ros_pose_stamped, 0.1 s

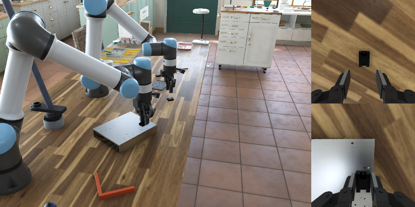R 490 4 100, 1 0 -100, 85 -52 1, 24. L 533 427 82, 1 -1 -100, 54 -84 1, 44. Camera 802 -1122 781, -20 87 -46, 97 22 0
right_pose: {position: {x: 0.4897, y: 0.0039, z: 0.1002}, orientation: {x: 0.872, y: 0.489, z: 0.004, w: 0.004}}
right_gripper: {position: 0.0236}
left_pose: {position: {x: 0.5329, y: 0.4271, z: 0.0820}, orientation: {x: 0.960, y: 0.279, z: 0.003, w: 0.005}}
left_gripper: {position: 0.0439}

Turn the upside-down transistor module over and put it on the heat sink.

right_pose: {position: {x: 0.4901, y: -0.0001, z: 0.0916}, orientation: {x: 0.872, y: 0.489, z: 0.002, w: 0.001}}
right_gripper: {position: 0.0136}
left_pose: {position: {x: 0.5330, y: 0.4271, z: 0.0820}, orientation: {x: 0.960, y: 0.279, z: 0.003, w: 0.005}}
